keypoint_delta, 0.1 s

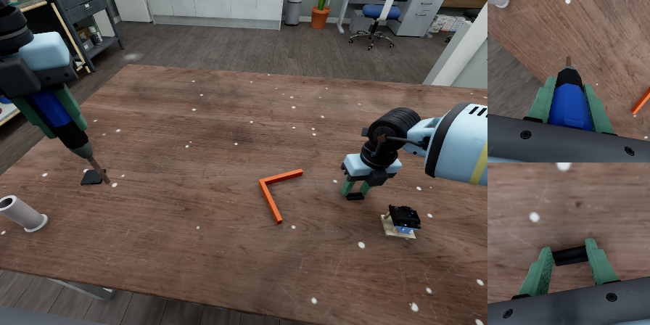R 298 486 338, 1 100 0, 100 -1 10, 42. L -284 219 276, 0 100 0, 88 0 47, 33. Base. Head 8 48. Camera 1266, 0 74 67, 100 0 0

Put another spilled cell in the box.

R500496500510500501490500499 L500499500472500484529500514 B500500500
